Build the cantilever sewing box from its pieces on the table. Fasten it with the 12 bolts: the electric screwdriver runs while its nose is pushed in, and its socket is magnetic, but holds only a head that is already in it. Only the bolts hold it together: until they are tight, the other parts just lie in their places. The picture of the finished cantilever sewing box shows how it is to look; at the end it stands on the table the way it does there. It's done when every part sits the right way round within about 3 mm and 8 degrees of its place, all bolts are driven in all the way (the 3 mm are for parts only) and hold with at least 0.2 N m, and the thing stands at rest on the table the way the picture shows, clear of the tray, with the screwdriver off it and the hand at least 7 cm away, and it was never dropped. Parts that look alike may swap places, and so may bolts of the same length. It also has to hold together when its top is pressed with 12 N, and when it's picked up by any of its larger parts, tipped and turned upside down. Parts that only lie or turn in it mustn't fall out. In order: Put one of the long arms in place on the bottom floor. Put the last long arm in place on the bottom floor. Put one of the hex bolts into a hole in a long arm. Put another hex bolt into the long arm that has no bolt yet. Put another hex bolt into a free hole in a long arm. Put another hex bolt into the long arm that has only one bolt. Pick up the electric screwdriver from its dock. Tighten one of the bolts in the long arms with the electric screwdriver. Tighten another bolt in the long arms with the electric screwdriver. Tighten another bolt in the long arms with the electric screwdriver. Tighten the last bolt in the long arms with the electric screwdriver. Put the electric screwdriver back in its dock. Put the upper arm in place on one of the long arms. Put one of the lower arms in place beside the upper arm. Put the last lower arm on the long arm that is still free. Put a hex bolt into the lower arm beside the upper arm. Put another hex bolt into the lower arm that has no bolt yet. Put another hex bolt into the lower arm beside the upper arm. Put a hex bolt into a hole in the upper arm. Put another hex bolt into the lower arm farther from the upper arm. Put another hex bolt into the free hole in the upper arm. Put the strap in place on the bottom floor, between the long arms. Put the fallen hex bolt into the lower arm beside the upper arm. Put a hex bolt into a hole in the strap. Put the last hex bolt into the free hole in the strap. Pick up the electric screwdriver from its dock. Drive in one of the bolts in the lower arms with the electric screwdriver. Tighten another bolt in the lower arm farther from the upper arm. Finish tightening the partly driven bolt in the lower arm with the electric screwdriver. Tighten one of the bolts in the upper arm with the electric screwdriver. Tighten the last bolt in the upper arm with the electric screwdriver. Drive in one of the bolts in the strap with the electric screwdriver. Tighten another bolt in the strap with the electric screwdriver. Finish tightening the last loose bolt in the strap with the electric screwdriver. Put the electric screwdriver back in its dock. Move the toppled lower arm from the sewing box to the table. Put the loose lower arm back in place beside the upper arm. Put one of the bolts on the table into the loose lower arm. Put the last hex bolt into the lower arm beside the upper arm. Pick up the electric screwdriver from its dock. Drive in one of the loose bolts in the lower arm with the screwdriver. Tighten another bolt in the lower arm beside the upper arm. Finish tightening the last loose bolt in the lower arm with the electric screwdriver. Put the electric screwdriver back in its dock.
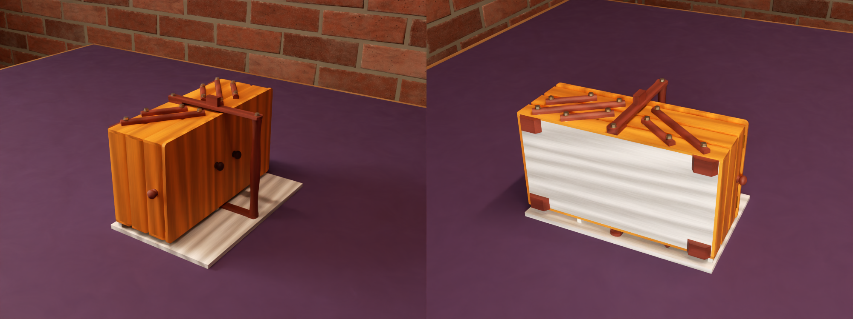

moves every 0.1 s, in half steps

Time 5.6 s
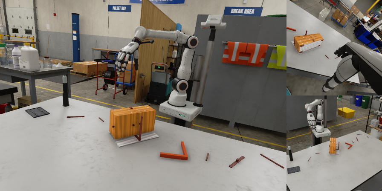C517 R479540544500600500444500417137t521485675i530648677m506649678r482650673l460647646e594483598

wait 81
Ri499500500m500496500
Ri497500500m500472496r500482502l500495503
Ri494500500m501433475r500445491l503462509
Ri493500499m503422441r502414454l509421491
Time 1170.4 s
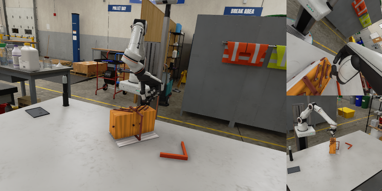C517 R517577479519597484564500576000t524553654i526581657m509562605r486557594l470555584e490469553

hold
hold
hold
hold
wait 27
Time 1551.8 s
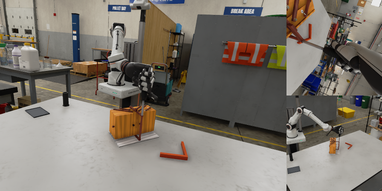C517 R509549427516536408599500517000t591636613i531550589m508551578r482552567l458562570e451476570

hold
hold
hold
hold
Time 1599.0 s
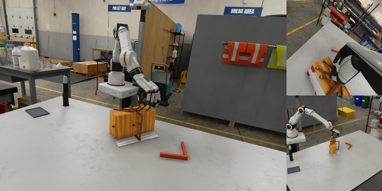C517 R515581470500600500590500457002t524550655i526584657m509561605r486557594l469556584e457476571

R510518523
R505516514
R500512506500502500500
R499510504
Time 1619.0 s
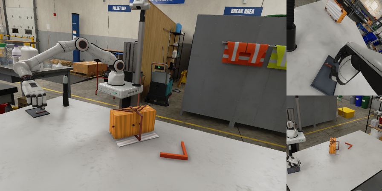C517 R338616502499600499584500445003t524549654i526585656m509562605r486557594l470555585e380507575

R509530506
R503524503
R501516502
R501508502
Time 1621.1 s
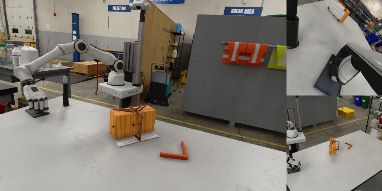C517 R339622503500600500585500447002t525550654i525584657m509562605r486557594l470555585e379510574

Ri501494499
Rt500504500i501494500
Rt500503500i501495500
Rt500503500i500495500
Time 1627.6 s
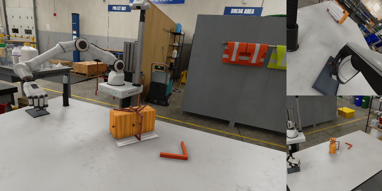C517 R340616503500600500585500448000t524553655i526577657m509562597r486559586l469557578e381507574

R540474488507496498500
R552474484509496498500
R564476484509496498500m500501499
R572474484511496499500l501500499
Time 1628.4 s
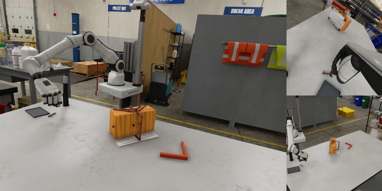C517 R368605496500599513589506454000t525556654i527575656m509563595r486559585l470557577e396495569

hold
R475508510t500502499
hold
hold
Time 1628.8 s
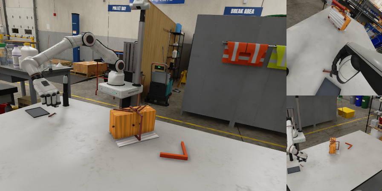C517 R363607497500599512588505453000t524556654i527574656m509563595r486559585l470557577e393497570

hold
hold
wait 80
R499498498498498499500t500501500
R493498488496488499500t500499500i500502500m500499503r500500502l500500502
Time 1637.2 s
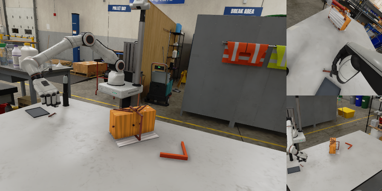C517 R363607497500599511588505453000t524556654i527574656m509563595r486559585l470557577e393497570

R487500478492478500500t500496500i499506500m499499507r500500504l500499505
R485504471490472499500t500494501i499509501m499500508r500501505
R484510473488470497500m500500503r500501504l499500504
R487518478490470497500m500500503r500500503l500500503
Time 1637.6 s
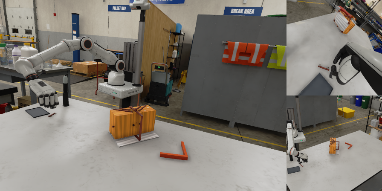C517 R360608490500600503596501472000t524551655i526583657m509562603r486559590l470556582e390507565

R492524483492474500500t500499500m500500503r500498504l500499503
R497526489494486500500m500500503
R497524495
R498518499500500500500
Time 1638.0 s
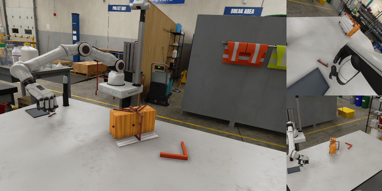C517 R358613487500600499599500484002t524550655i526584657m509562605r486557594l470555585e388515562

R498512499
R500508500
hold
hold
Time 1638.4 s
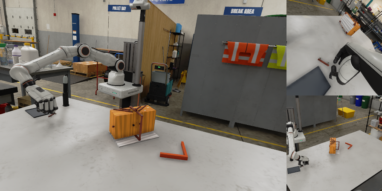C517 R358616487500600500599500484002t524550655i526584657m509562606r486557594l470555585e388517561

hold
hold
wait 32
R501498504
R504500517499500502500
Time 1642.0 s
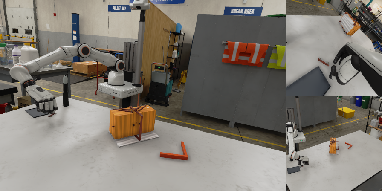C517 R358615487500600499599500484002t524550655i526584657m509562606r486557594l470555585e388517561

R506504533
R510508542501500502500
R509514544501500504500
R507516535
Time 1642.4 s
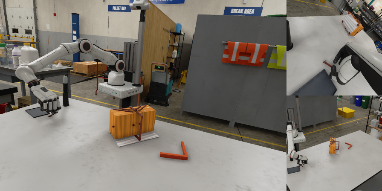C517 R360618495497600499599503483002t524550655i526584657m509562606r486557594l470555585e389508565

R504518524501500502500
R503514513
R502510507
R501508504
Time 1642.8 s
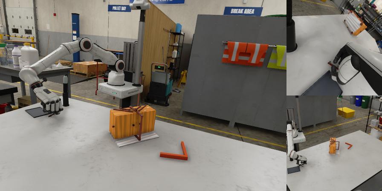C517 R360621498496600500599504483002t524550655i526584657m509562606r486557594l470555585e389507566

R501506502
R501502502
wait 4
Rt500501500i500499500
Rt500505500i500495500
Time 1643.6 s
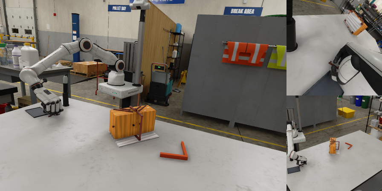C517 R360623499496600500599504484002t524550655i526584657m509562606r486557594l470555585e389507566

hold
Rt500504500i501494500
Rt500504500i501494500
hold
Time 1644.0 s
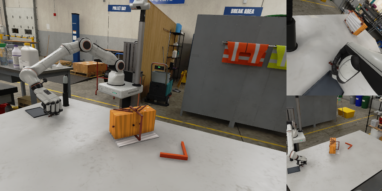C517 R360623499496600500599504484000t524555655i526577657m509562605r486557594l470555585e389507566

Rt500499500i500499499
R499500502t500501498i500497497m500500498r500500498l500501499
R498500501m500500496r500500496l501501497
R498498501t500503499m500499495r500500496l501501496
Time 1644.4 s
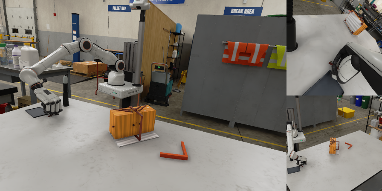C517 R360623499496600500599504484000t524554654i526576657m509562604r486558592l470556583e389507566

R498496501m500500495r500500496
Rm500500496r500501496l500501497
R498498501m500501497l500501497
R498498501
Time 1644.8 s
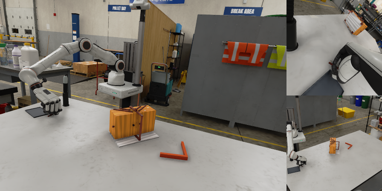C517 R359622499496600500599504483000t524555655i526576657m509562598r486558587l470557579e389508566

hold
R499496504m500500499r500500499
R497496503
hold
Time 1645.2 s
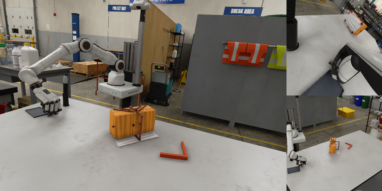C517 R359622499496600500599504483000t524555655i526576657m509562597r486558586l470557578e388508566

R498498501
hold
R498498501
hold
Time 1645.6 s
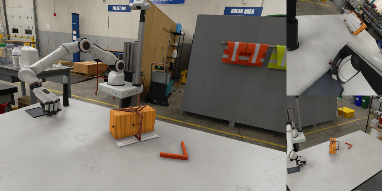C517 R358622499496600500599504483000t524555655i526576657m509562597r486558586l470557578e388508566

R497496503
hold
hold
R499498502
hold
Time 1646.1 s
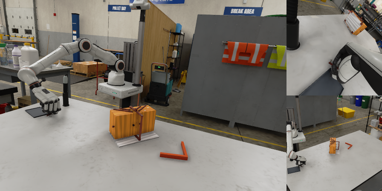C517 R357622499496600500599504484000t524555655i526576657m509562597r486558586l470557578e388508566

hold
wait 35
R499490502500502500500
R500480500500504500500
R513478497498508499500
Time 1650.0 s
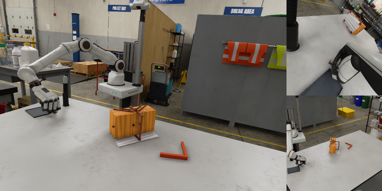C517 R357619499496600500598504481000t524555655i526576657m509562597r486558586l470557578e388507567

R533482492500512500500
R546486489500510500500
R553490487500506500500
R553494485
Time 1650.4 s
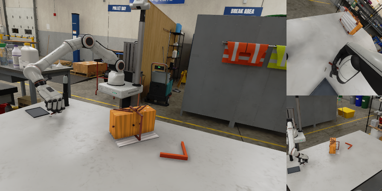C517 R368617496496600501597504475000t524555655i526576657m509562597r486558586l470557578e393500567

R554496483
R554496483498502499500
R554498483498506499500
R551502486498508499500
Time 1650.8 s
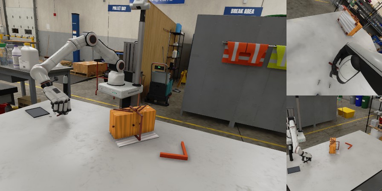C517 R379617492496600501596504472000t524555655i526576657m509562597r486558586l470557578e399496566

R549508486498508499500
R547510487498508499500
R540510490498508499500
R526510494
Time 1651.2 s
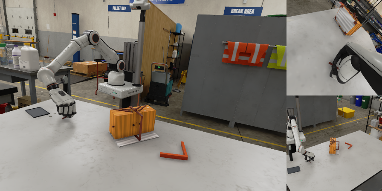C517 R389620489496600501594504466000t524555655i526576657m509562597r486558586l470557578e403494565

R515510498
R507508498
R502506499501500498500
hold
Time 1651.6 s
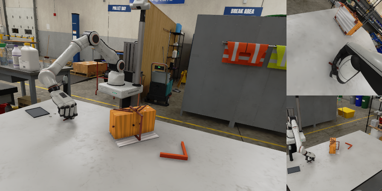C517 R390622488497600501594504466000t524555655i526576657m509562597r486558586l470557578e404495564

R499500502
hold
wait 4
R499500502
R499502502
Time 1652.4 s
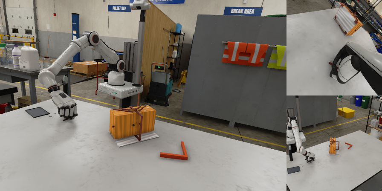C517 R390622488497600501594503466000t524555655i526576657m509562597r486558586l470557578e403495564

hold
hold
hold
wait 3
R499500502
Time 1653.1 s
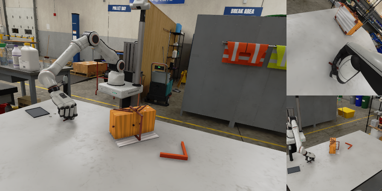C517 R390622488497600501594503466000t524555655i526576657m509562597r486558586l470557578e403495563

hold
hold
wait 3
Rt500502499i500497499
Rt500501500i500499500
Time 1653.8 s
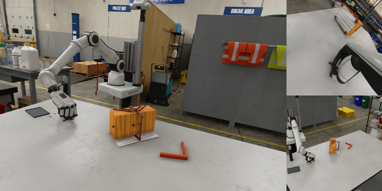C517 R390623488497600501594503466000t524555655i526576657m509562597r486558586l470557578e403495563

Rt500499500i500501500
hold
Rt500498500i500502500
Rt500497500i499503500
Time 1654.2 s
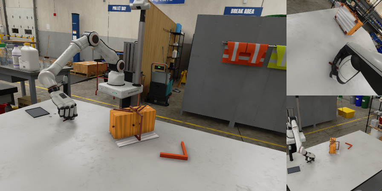C517 R390623488497600501594503466000t524554655i526577657m509562597r486558586l470557578e403495563

Rt500495500i499506500m500500501r500500501l500500501
Rt500497500m500500503r500500503l500499502
Rr500499506l500498504
Rm500500503r500498504l500498504
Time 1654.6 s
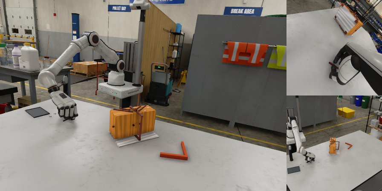C517 R390623488497600501594503466002t524550655i525583657m509562599r486557590l470556581e403495563

Rm500500503r500500503l500500502
R500494500m499500503r500500502l500500502
R500488500i500501500m499500503r500500502l500500502
R499478498498500499500t500499500m500500503
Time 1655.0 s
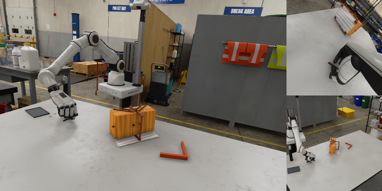C517 R390622488497600501594503466002t524550655i525584657m509562602r486557593l470555583e403495564

R496470491499500498500m500500503
R488470476499500496500
R483478463499500496500
R484488459
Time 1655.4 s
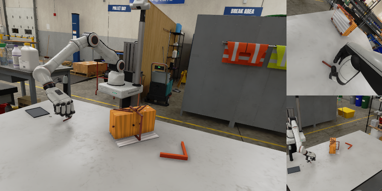C517 R387616481499600500594501467003t524549655i525585657m509562605r486557593l470555584e402497563

R486494465
R491498479
R496498493498500499500
R500498500
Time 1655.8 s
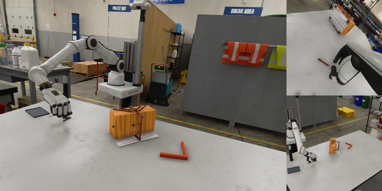C517 R386616477500600500594500467003t524549655i525585657m509562605r486557593l470555584e401502560

hold
hold
hold
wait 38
R499498512501500504500t500494500i499505500
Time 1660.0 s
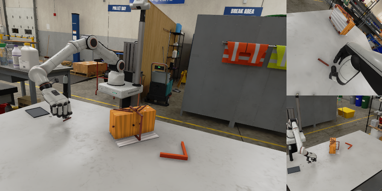C517 R386615477500600499594500467003t524549655i525585657m509562605r486557593l470555584e401501560

R497498526503502511500t500490500i499509499
R498498539508502518500
R499500545509502527500
R498508539510502525500
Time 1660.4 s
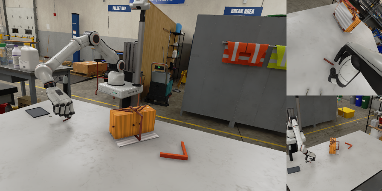C517 R384616485486599504593515465017t524539655i524594656m509562605r486557593l470555584e406493564

R499514529506502516500
R499514518
R500506508501500502500
hold
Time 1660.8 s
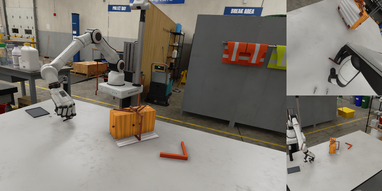C517 R384619489479597508591522465018t524539655i524594656m509562605r486557593l470555584e408491565

hold
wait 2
R501500502
R499502502
R499504504
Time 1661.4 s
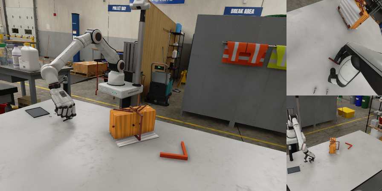C517 R384619489479597508591523465018t524539655i524594656m509562605r486557593l470555584e408491564

R499504504
R497502503
R495500505
R492500506
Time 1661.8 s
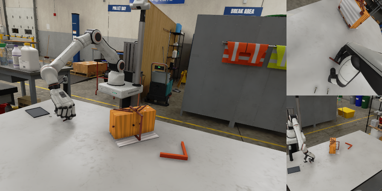C517 R383620489479597508591523465018t524539655i524594656m509562605r486557593l470555584e407491564

R490500506i499501501
R490500506
R490500506
R493496504
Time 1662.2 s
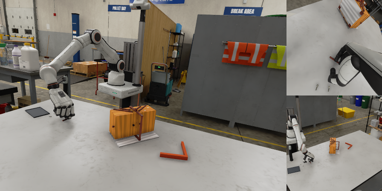C517 R381620490479597508591522465018t524539655i524594656m509562605r486557593l470555584e406492565

R497488503
R499484502
hold
hold
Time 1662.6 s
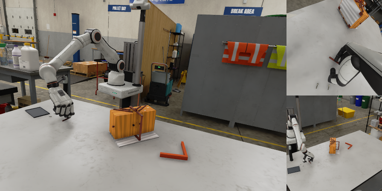C517 R381618490479597508591523465018t524539655i524595657m509562605r486557593l470555584e406491565

hold
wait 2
R500494500498500493500t501505500i501494500
R497490495492500483500
R497488487490500477500
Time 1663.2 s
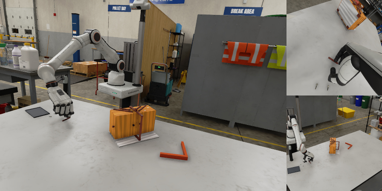C517 R381617489484599505592517465013t525542655i525591657m509562605r486557593l470555584e405492566

R502490478491500473500t500502500i501494500
R504490468491500477500
R507494465t499501500
R509496467t500503500
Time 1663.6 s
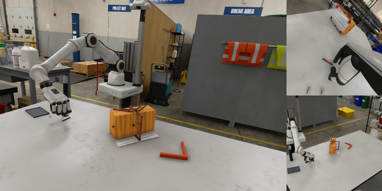C517 R382615482499600500593501464008t525544655i526585657m509562605r486557593l470555584e400499563

R509498473t500504500
R506498483498500499500t500500499i500499499
R504498493t500502498i500496498m500500498r500501498l500501498
Rt500502498m500500495r500500496l501501496
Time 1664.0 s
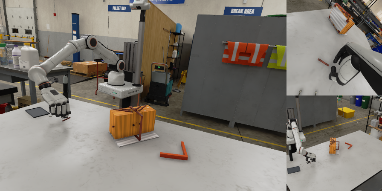C517 R384615478499600500593500464005t524547654i526584656m509562605r486557593l470555584e400501561

Rr500500496
Rt500501501i500502501m500500503r500500502l500500502
Rm500500503r500500503l499499503
Rm500500503
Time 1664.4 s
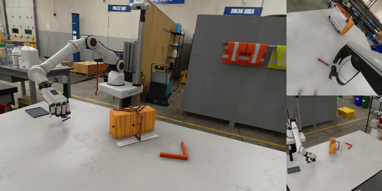C517 R384615478499600499593500464003t525549654i526584656m509562604r486557592l470556583e400501561

Rm500500501r500500501l500500501
hold
Rm500500501
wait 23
R501498504
R507500514
R510500525
